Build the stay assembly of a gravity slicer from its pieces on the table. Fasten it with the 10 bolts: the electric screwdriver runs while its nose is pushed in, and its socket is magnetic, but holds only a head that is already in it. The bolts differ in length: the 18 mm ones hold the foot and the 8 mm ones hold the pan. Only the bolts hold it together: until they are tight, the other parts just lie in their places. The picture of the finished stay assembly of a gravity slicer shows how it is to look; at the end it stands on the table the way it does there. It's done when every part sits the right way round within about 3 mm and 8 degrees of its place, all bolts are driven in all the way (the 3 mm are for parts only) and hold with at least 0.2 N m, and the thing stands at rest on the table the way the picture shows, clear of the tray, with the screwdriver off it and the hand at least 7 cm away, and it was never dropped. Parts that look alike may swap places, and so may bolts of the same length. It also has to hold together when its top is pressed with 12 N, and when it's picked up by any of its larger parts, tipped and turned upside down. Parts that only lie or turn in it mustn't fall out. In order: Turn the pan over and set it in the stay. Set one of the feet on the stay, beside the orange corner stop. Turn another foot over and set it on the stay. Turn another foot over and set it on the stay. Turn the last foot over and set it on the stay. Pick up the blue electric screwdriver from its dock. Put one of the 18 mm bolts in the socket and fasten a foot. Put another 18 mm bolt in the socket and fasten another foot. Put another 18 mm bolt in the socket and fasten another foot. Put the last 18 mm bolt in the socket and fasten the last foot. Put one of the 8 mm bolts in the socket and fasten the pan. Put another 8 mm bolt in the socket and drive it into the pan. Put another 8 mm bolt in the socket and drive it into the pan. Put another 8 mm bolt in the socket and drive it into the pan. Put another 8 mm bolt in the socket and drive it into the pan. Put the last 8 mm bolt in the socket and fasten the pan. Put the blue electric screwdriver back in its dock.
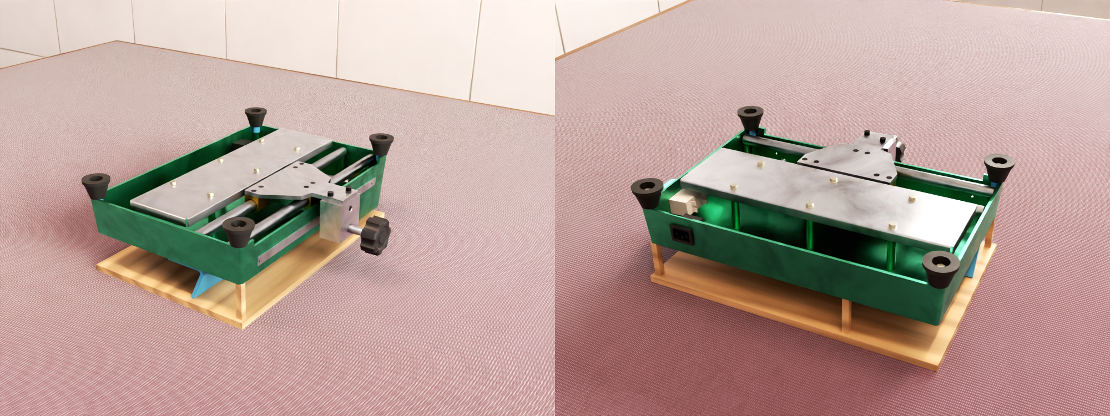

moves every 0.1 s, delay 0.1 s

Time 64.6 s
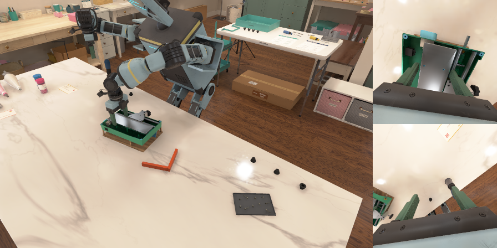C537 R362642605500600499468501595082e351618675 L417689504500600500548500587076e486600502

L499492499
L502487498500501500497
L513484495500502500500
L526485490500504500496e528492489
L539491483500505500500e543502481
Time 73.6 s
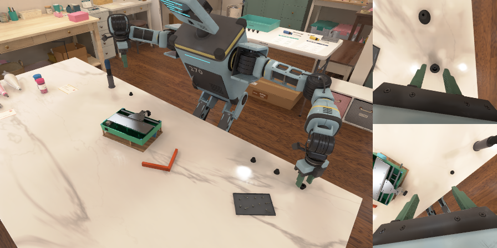C537 R415642575500600499468501595082e404618645 L621701412500600500595500532042e642628485

L500509500
L499506499
L499503499
hold
hold
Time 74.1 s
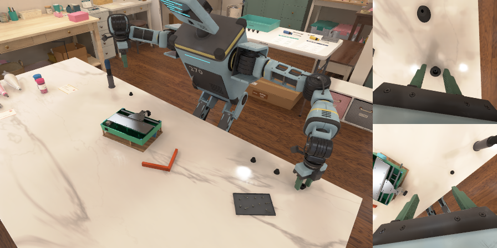C537 R415642575500600499468501595082e404618645 L621705411500600500595500532042e641628483

L500500500500500500460
L500500500500500500460
L500500500500500500460
hold
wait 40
R500500500500500500503
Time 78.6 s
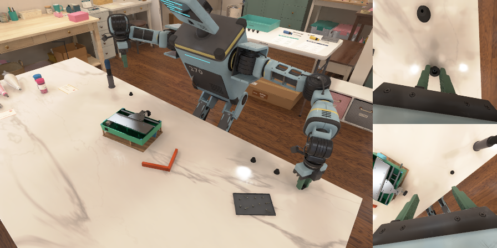C537 R415642575500600499468501595082e404618645 L621705411500600500595500532024e641628483

R500503501500501500500 L500497500
R499507503500502500490 L501492500
R498514508500504500500 L500482501
R498522513500506500490 L497471501
R498530517500509500500 L486467504
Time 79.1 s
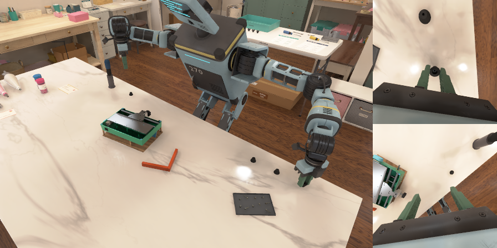C537 R415646577499600499472501596069e405619647 L621699412500600500595500532024e642628485

R497535520500511500492 L471471509
R496539521500512500500 L459480511
R496542522500512500492 L452490513
R497542522500512500500 L450497514
R496540523500512500493 L452498515
